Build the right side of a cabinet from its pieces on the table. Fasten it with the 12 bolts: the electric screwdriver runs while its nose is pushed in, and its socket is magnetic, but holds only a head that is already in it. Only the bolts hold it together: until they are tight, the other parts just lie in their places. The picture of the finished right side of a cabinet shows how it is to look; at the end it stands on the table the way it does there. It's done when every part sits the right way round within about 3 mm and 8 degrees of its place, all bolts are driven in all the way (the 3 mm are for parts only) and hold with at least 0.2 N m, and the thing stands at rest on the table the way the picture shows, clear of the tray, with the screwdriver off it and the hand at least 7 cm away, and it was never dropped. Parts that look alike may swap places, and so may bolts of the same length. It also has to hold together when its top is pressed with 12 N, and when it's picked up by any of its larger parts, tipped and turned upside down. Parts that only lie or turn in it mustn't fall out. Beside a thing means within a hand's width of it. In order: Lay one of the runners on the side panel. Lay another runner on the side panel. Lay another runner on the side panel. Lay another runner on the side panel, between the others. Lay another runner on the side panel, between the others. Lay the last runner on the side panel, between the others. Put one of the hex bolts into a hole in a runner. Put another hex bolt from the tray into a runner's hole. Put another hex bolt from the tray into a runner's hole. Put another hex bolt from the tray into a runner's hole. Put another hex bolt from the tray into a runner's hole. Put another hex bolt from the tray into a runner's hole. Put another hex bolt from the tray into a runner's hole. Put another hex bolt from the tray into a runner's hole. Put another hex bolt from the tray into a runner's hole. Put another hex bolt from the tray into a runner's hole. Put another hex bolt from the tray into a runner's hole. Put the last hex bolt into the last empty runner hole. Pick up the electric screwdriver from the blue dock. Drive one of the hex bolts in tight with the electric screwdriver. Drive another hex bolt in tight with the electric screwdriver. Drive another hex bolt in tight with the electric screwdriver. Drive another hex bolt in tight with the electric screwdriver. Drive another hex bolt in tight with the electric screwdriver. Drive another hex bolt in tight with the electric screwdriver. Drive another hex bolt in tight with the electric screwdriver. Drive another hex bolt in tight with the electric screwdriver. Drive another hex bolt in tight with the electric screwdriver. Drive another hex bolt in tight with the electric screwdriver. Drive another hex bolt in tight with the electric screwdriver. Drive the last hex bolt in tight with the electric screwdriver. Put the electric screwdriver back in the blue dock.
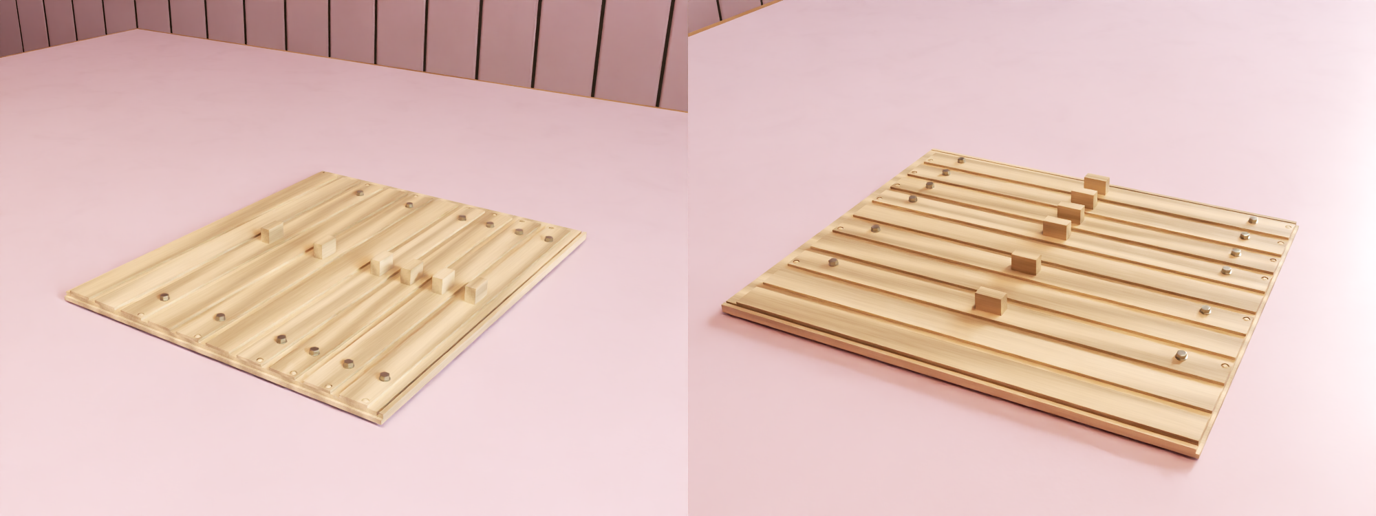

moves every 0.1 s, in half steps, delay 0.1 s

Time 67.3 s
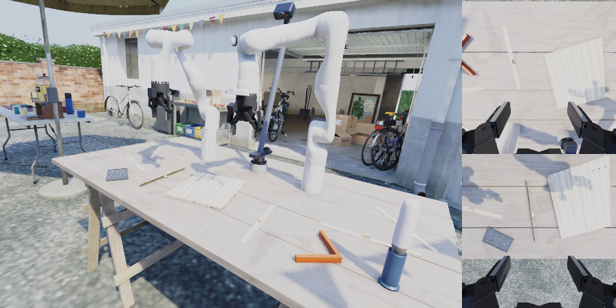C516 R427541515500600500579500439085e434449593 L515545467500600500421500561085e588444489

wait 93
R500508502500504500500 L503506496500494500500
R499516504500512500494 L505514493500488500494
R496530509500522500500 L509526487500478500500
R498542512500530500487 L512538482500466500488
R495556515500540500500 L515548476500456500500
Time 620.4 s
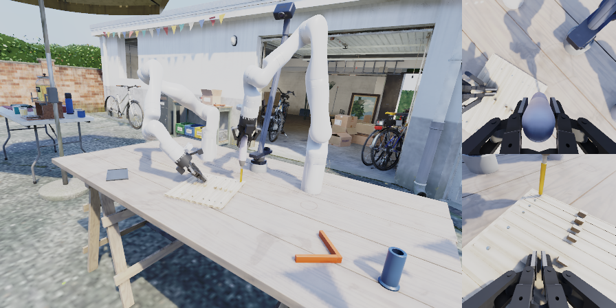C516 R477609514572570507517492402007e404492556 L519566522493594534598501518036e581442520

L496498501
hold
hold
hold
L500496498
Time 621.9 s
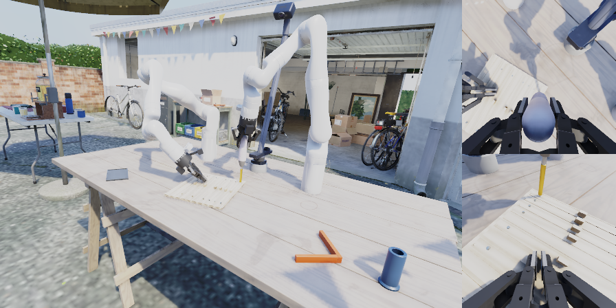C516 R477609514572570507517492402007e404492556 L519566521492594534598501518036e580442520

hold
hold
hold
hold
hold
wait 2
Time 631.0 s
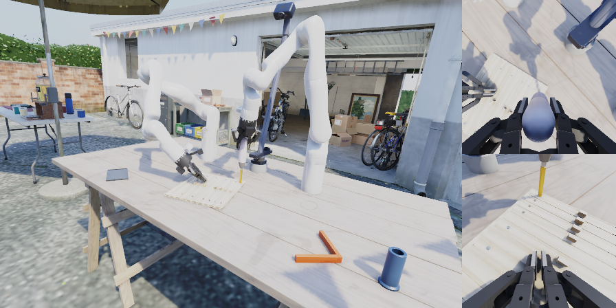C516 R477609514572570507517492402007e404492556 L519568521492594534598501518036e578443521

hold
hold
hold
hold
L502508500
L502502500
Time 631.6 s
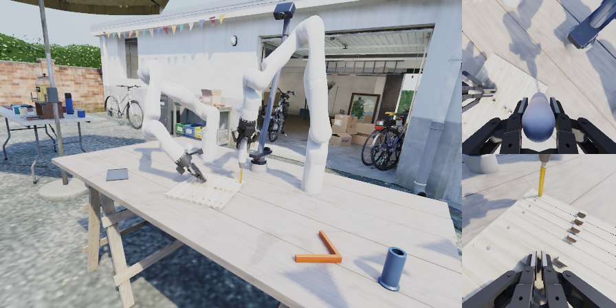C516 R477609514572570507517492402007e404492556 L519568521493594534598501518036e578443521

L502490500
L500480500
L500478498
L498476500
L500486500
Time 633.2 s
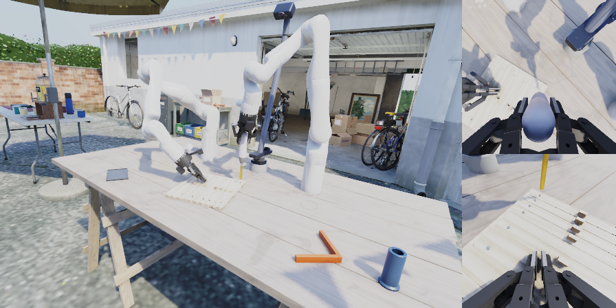C516 R477609514572570507517492402007e404492556 L519562520492594534598502518036e583441520

L475478438
L470486423
L466494412
L461498405
L460500403
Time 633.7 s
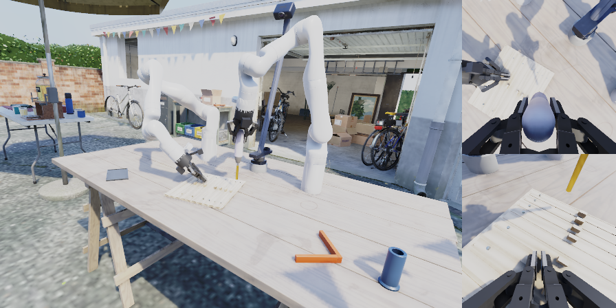C516 R477609514572570507517492402007e404492556 L513557503492594534598501518036e573444517

L461502403
L461502403e426536463
L462502409
L465506418
L470512433
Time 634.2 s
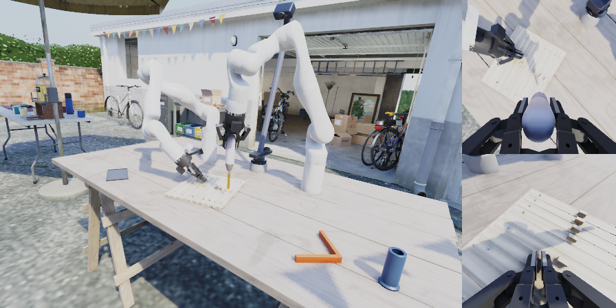C516 R477609514571570507517492402007e404492556 L503557478493594534598501518036e553453507

L478518453
L487518473
L494516489
L499508496
L500502500
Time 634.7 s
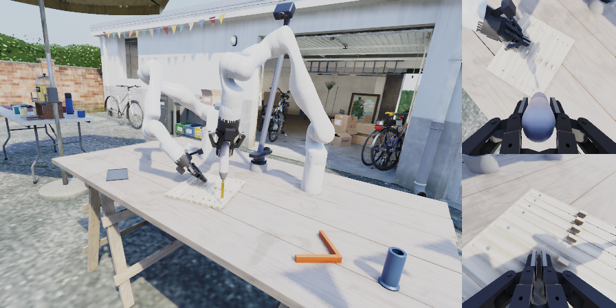C516 R477609514572570507517492402007e404492556 L498562466492594534598501518036e545459499

hold
hold
hold
hold
hold
hold
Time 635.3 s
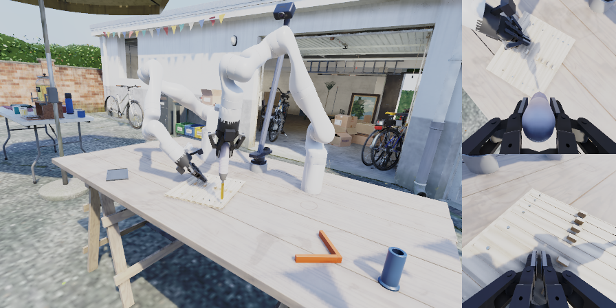C516 R477609514572570507517492402007e404492556 L498563466492594534598501518036e545459499

hold
hold
hold
hold
hold
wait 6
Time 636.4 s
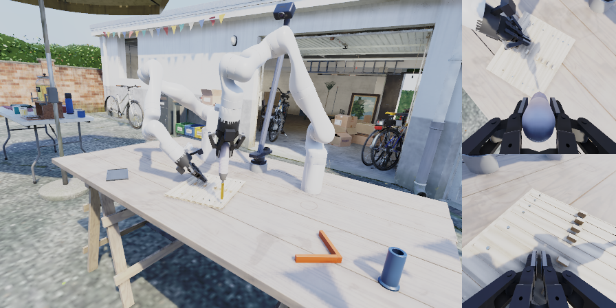C516 R477609514572570507517492402007e404492556 L498563466492594534598501518036e545459499

hold
hold
hold
hold
hold
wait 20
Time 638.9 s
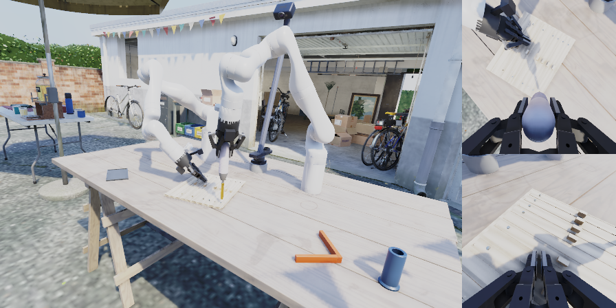C516 R477609514572570507517492402007e404492556 L498563466492594534598501518036e545459499

hold
hold
hold
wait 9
L500500498
L499506496
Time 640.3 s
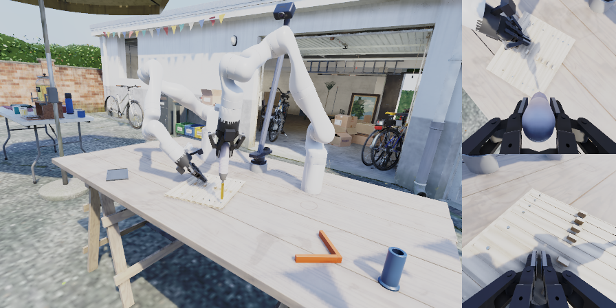C516 R477609514572570507517492402007e404492556 L498563466492594534598501518036e545459499

L499510494
L499510494
L499508496
L500508498
L500504500
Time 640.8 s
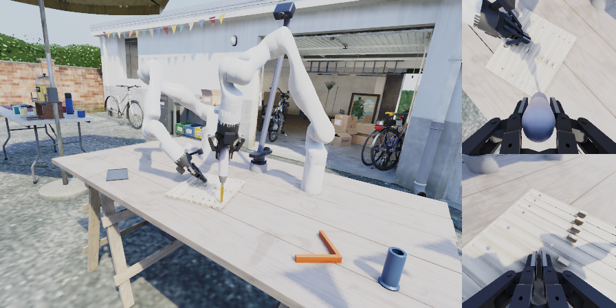C516 R477609514572570507517492402006e404492556 L498565465492594534598501518036e543460498

L500500502
L497500504
hold
L496500499
L496500497
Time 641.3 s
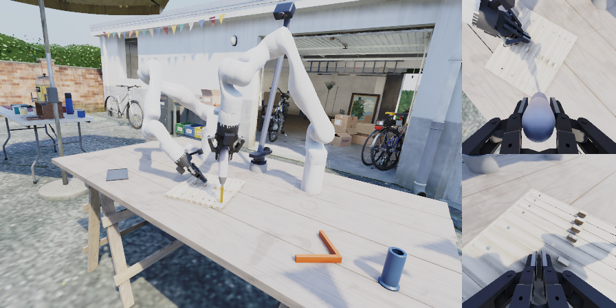C516 R477609514572570507517492402007e404492556 L498566465492594534598501518036e543460499

hold
L501500496
L503500496500500502500
L504500499
hold
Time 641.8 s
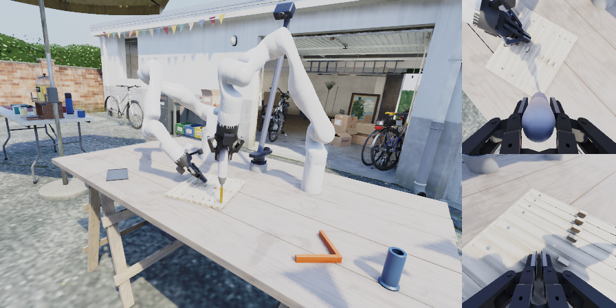C516 R477609514572570507517492402006e404492556 L498566465492594534598502518036e543460498

L500500502
L498500502
hold
L498502498
hold
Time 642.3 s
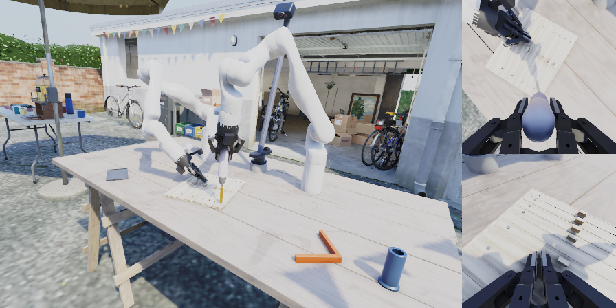C516 R477609514572570507517492402007e404492556 L498566465492594534598502518036e543460498

L500502500
L502504502
hold
L500504500
hold
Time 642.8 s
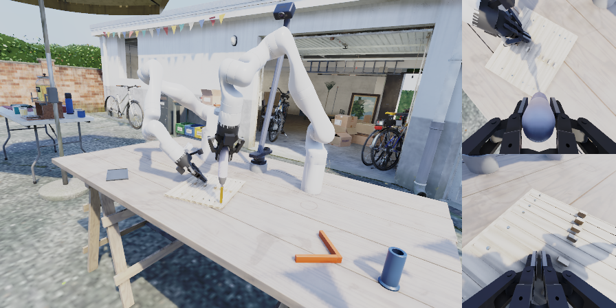C516 R477609514572570507517492402007e404492556 L498566465492594534598502518036e543460498

hold
hold
hold
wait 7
L500506500
L500508500
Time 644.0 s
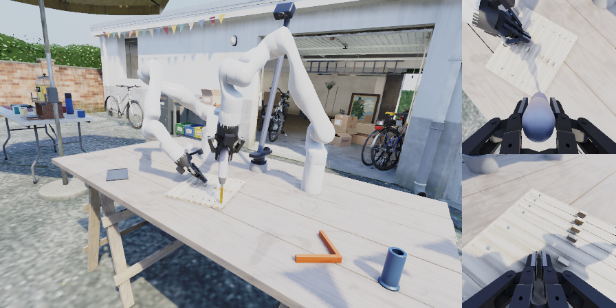C516 R477609514572570507517492402007e404492556 L498566465492594534598502518036e543460498

L498510500
L498510500
hold
hold
hold
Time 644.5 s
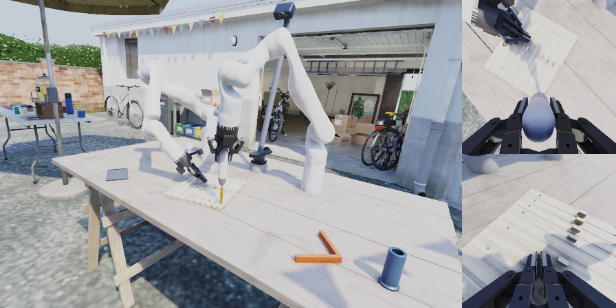C516 R477609514572570507517492402007e404492556 L498567465493594534598501518036e543461498

L500506500
hold
hold
hold
hold
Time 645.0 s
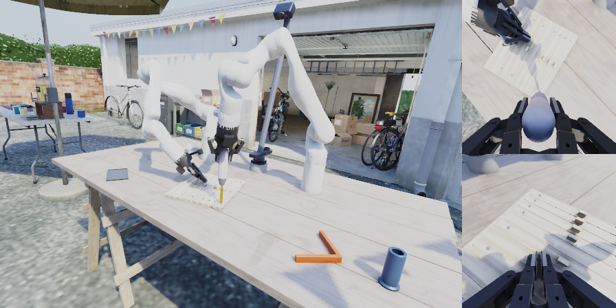C516 R477609514572570507517492402006e404492556 L498567465492594534598502518036e543461498

L500502500
L500500500
L500498500
hold
L500498500
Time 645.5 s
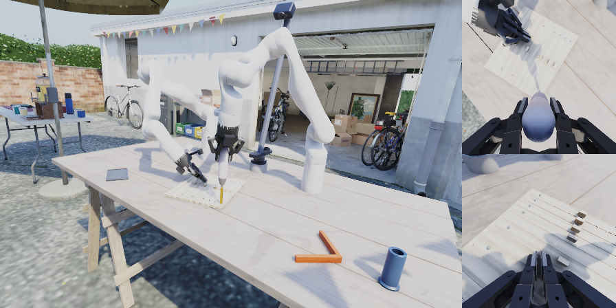C516 R477609514572570507517492402006e404492556 L498567465492594534598502518036e543460498

hold
hold
hold
hold
hold
